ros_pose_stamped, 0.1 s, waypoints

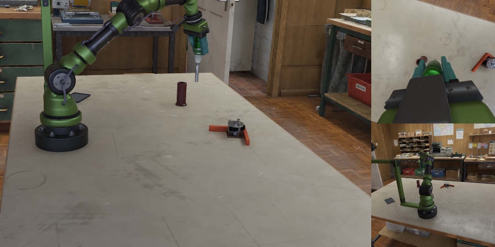R 548 273 246, 32 17 -93, 45 -90 -1, 41. Camera -49 -1558 633, 27 90 -34, 96 -27 5
pose: {position: {x: 0.5483, y: 0.2734, z: 0.2458}, orientation: {x: -0.957, y: -0.224, z: -0.177, w: 0.047}}
gripper: {position: 0.0410}

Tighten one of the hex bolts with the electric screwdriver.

pose: {position: {x: 0.5723, y: 0.2248, z: 0.2457}, orientation: {x: -0.959, y: -0.218, z: -0.178, w: 0.044}}
gripper: {position: 0.0010}
